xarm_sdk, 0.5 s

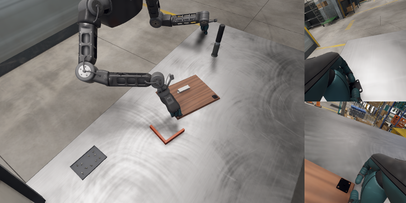R 596 -279 33, 8 19 -98, 91 -41 0, 7, tips 18 31 107, 18 63 108, 6 44 74, -10 40 66. L 361 588 -3, 18 10 -98, 50 -87 0, 7, tips 18 -32 106, 18 -63 108, 6 -44 74, -10 -41 66. Base. Camera 903 -928 962, -37 53 -76, 81 58 0
right.set_servo_cartesian([596.1, -279.0, 32.6, -179.8, -11.9, 66.0])
right.set_gripper_position(64)
right.move_thumb(17.6, 31.0, 106.7)
right.move_index(17.7, 62.7, 107.9)
right.move_middle(6.2, 43.8, 74.2)
right.move_ring(-10.0, 40.1, 66.0)
left.set_servo_cartesian([361.4, 588.2, -3.1, 179.9, -12.1, 30.1])
left.set_gripper_position(60)
left.move_thumb(17.5, -31.6, 105.9)
left.move_index(17.7, -63.0, 107.7)
left.move_middle(6.1, -43.7, 74.3)
left.move_ring(-9.7, -40.5, 65.8)
base.move(0.0, 0.0, 0.0)

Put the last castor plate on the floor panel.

right.set_servo_cartesian([596.6, -278.9, 32.7, -179.8, -11.9, 66.0])
right.set_gripper_position(63)
right.move_thumb(17.7, 30.8, 106.8)
right.move_index(17.5, 62.7, 108.1)
right.move_middle(6.4, 43.7, 73.7)
right.move_ring(-10.0, 40.1, 65.8)
left.set_servo_cartesian([360.2, 586.4, -1.5, 179.9, -12.1, 30.0])
left.set_gripper_position(59)
left.move_thumb(17.6, -31.4, 105.9)
left.move_index(17.8, -61.9, 108.5)
left.move_middle(6.6, -43.0, 73.7)
left.move_ring(-9.8, -41.1, 65.4)
base.move(0.0, 0.1, 0.0)
